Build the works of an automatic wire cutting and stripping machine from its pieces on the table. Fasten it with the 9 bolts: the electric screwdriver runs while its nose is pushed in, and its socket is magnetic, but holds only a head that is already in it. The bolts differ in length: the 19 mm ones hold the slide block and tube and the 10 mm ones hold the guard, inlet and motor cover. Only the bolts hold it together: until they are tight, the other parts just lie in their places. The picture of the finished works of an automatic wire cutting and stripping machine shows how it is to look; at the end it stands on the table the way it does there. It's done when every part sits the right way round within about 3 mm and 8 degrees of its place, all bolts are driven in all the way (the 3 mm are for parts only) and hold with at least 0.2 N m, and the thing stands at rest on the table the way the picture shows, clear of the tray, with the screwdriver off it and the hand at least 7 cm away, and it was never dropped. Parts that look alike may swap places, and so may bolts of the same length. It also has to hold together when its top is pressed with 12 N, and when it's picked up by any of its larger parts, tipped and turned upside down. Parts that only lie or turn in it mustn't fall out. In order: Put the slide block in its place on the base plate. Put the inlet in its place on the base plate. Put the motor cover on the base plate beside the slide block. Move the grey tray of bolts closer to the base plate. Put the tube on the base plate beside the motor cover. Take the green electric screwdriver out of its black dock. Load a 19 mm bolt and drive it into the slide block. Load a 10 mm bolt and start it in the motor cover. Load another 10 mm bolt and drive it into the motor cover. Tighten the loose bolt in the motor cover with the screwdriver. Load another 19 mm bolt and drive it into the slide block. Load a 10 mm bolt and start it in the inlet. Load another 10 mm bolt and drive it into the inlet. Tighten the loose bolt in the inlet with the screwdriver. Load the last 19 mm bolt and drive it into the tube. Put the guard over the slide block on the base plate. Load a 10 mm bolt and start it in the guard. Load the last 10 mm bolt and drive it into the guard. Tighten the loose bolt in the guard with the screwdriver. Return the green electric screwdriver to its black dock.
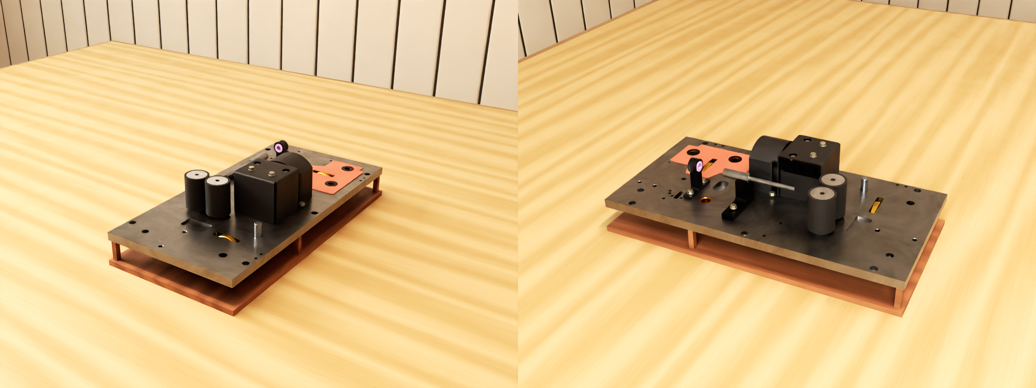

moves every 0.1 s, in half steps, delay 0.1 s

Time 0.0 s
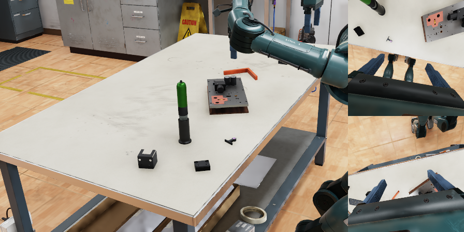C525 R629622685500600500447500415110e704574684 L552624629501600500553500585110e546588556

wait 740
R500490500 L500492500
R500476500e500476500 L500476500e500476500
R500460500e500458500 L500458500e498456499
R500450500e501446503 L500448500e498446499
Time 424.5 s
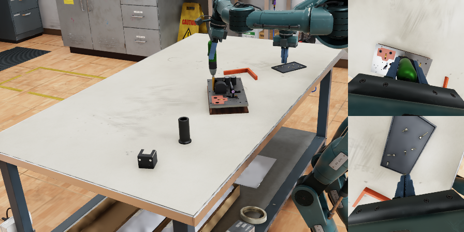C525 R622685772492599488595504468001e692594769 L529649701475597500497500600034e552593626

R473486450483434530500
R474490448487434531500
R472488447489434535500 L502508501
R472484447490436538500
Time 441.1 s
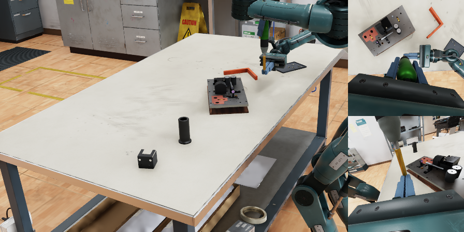C525 R586671703448521417415500553001e684632758 L585630705486597521581499558034e555584630

L503498499500530500500
L501498498500506500500
L500498500
R500500500
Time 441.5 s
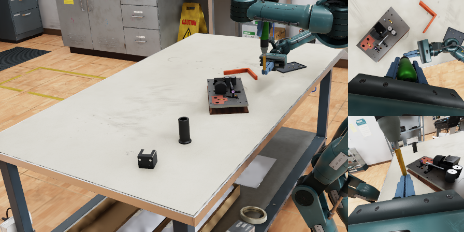C525 R586671703448521417415500553001e684632758 L585630706488597521585499552034e554584629

hold
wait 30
R500500500500500500515
R500502500500500500508
hold
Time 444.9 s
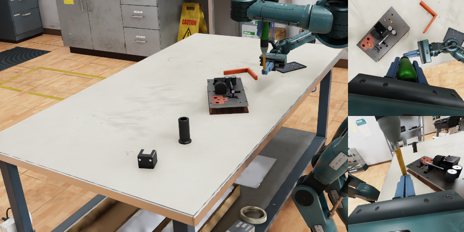C525 R586671703448521417415500553009e684632758 L585630706488597521585499552034e554584629

hold
R505498507 L501490498
R514494524 L499478497
R526492540504502493503 L490466497
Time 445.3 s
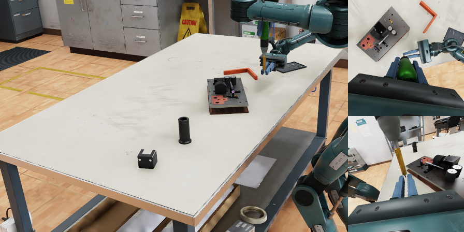C525 R587671705448521417415500553009e685631758 L585628705488597521585499552034e554583629

R538496554507504479500 L470460499
R551500568513508466500 L446466497
R564508578517512454500 L426486492
R570510586519514451504 L416506489
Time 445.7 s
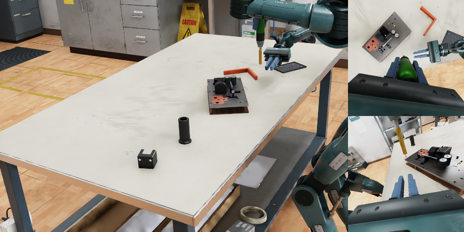C525 R596671717450537422419512557012e694619764 L576622705488597521585499552034e552581624

R568512590519516451500 L416516489
R567514592521520452500 L420520491
R567514592522522453500 L421524494
R567512592522524453504 L429532496
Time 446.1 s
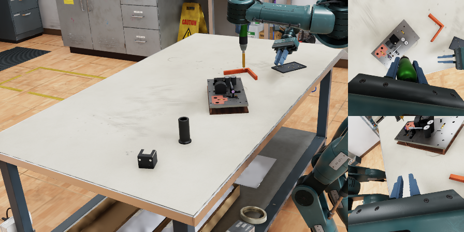C525 R611673737459565436436529571016e704607765 L558626703488597521585499552034e549585617

R569514593524526454500 L441542498
R569516593527530458500 L459550499
R567520592527532460500 L478552501
R569520593529534461504 L492552502
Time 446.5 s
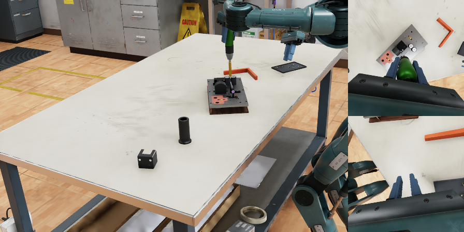C525 R628677760474588461467530590020e710601764 L546638703488597522585499552034e548591616

R571520594531534462500 L497546501
R570522591534536464500 L498532499
R564526585534536469500 L501514498
R554528570530530476500
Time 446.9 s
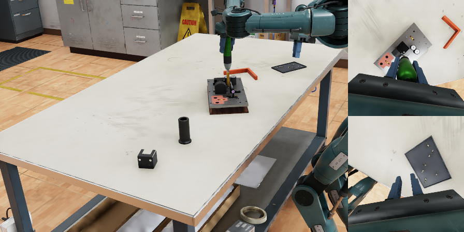C525 R641681778490598485495514599024e713599763 L546645703488597522585499552034e548595616

R538528547522522482500e495498501
R520522525512512491505
R508510509506504497500 L500498500
R502504501503500499497
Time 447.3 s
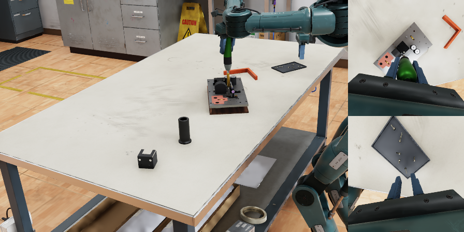C525 R648686787500600500510500599029e712599763 L546645703488597522585499553034e548594615

hold
hold
hold
hold
hold
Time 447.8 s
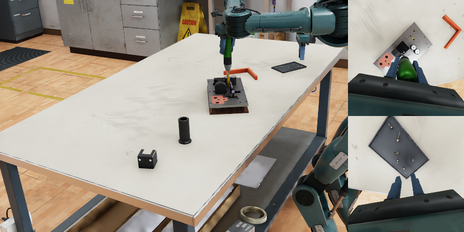C525 R648686787500600500510500599026e712599764 L546645703488597522585499552034e548594616

hold
hold
hold
hold
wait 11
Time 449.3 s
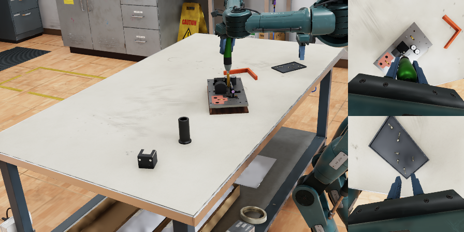C525 R648686787500600500510500599026e712599764 L546645703488597522585499552034e548594616

hold
hold
hold
hold
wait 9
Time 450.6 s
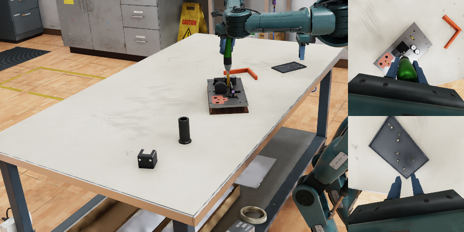C525 R648686787500600500510500599026e712599764 L546645703488597522585499552034e548594616

hold
hold
hold
hold
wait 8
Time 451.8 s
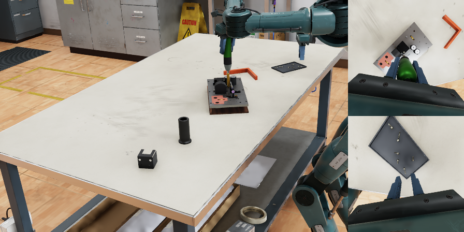C525 R648686787500600500510500599026e712599764 L546645703488597522585499552034e548594616

hold
hold
hold
hold
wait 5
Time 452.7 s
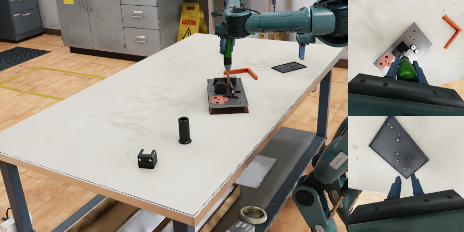C525 R648686787500600500510500599026e712599764 L546645703488597522585499552034e548594616

hold
hold
hold
hold
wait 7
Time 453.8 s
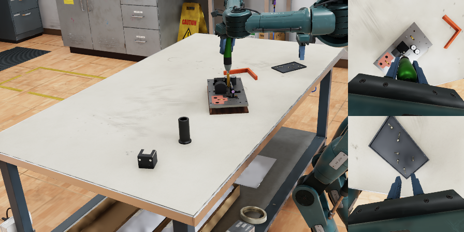C525 R648686787500600500510500599026e712599764 L546645703488597522585499552034e548594616

hold
hold
hold
hold
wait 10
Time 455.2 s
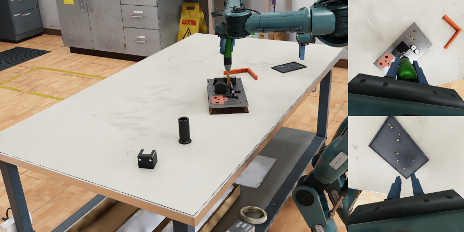C525 R648686787500600500510500599026e712599764 L546645703488597522585499552034e548594616

hold
hold
hold
hold
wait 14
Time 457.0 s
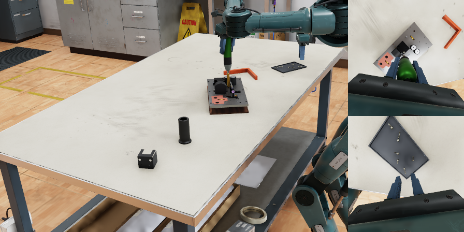C525 R648686787500600500510500599026e712599764 L546645703488597522585499552034e548594616

R500504500500500500493 L498498499
R493516500 L494502499
R487528499500502500490 L490506497
R485536498 L492506498
R485536498500502500500 L496506500
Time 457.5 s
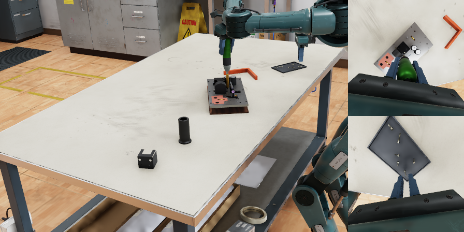C525 R646692787500600500511500599011e709602764 L544647702488597522585499552034e548595615

R491526499 L498506499
R496518500 L501504498
R497514501 L501504498
R500512500500500500503
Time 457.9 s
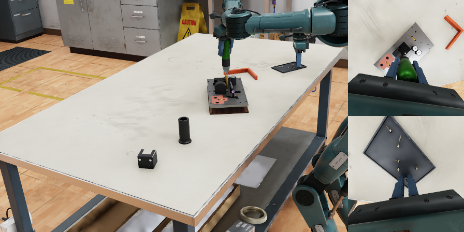C525 R644696787500600500512500599011e706604765 L544647702487597522585499552034e548595615

R502508501
R500502500500500500496
hold
R500502500500500500486
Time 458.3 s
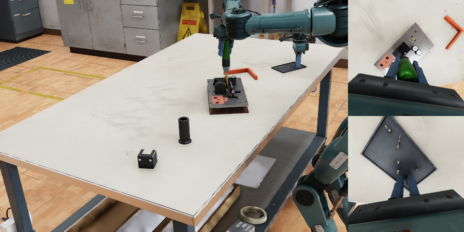C525 R644697787500600500511500599009e705604765 L544647702488597522585499552034e548595615

hold
hold
R502502501
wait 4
R502500501
R503492502
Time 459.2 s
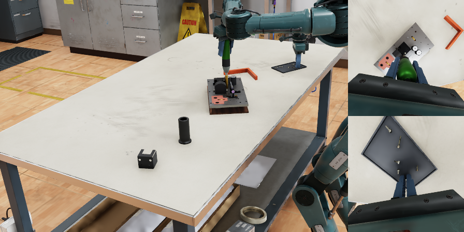C525 R644697787500600500512500599006e706604765 L544647702488597522585499552034e548595615

R500488504
R493492508
R491502508
R493508505
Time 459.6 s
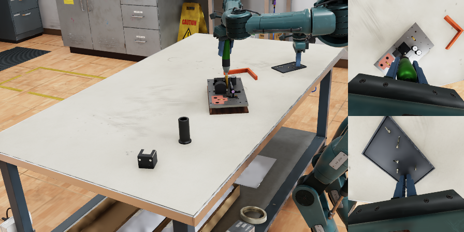C525 R644696788500600500512500599006e705604765 L544647702488597522585499552034e548595615

R496510502500500500514
R499506502500500500505
hold
hold
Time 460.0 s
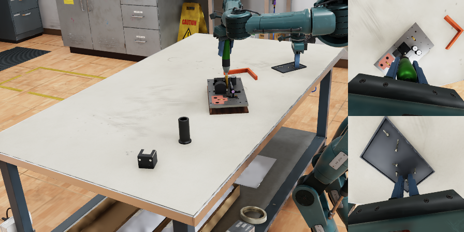C525 R643697789500600500512500599011e704605765 L544647702488597522585499552034e548595615

R500498500
R501488498
R503476499500500500509
R507464500
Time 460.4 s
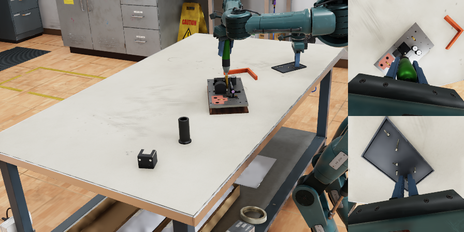C525 R644693788500600500512500599016e705604765 L544647702488597522585499552034e548595615

R512460500500500500514
R515462497
R514470496
R507484500
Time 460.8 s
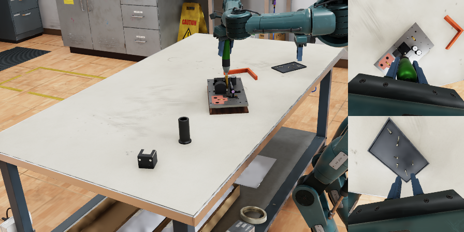C525 R647686788500600500512500599025e710600764 L544647702488597522585499552034e548595615

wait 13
L500502500
L500498500
L499496497
hold
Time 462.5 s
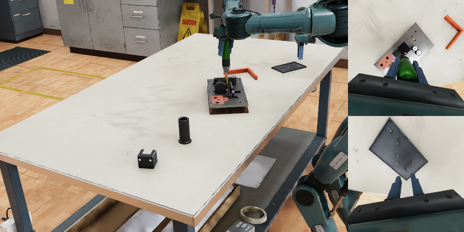C525 R647686788500600500512500599025e711600764 L544647702488597522585499552034e548595615

hold
L500500500
L502502501
hold
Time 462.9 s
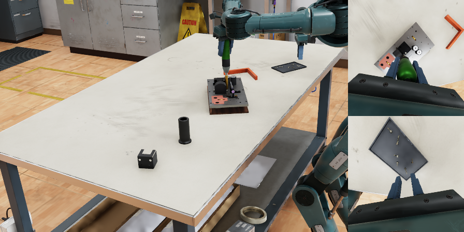C525 R647686788500600500512500599025e711600764 L544648702488597522585499552034e548595615

hold
L501498498
hold
hold
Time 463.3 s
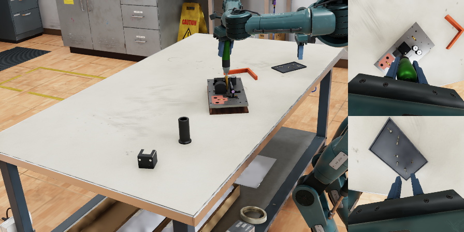C525 R647686788500600500512500599025e711600764 L544648702488597522585499552034e548595615

hold
hold
hold
hold
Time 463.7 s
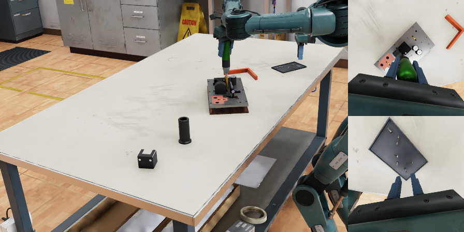C525 R647686788500600500512500599025e711600764 L544648702488597522585499552034e548595615

hold
hold
hold
hold
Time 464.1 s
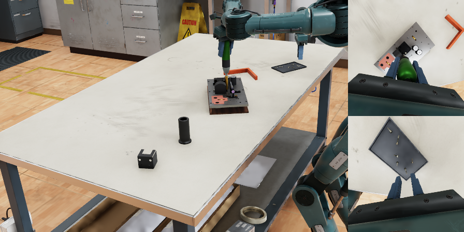C525 R647686788500600500512500599025e711600764 L544648702488597522585499552034e548595615

hold
hold
hold
hold
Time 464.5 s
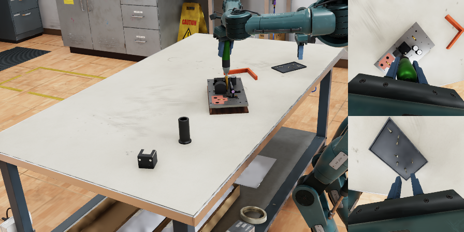C525 R647686788500600500512500599025e711600764 L544648702488597522585499552034e548595615

hold
hold
hold
hold
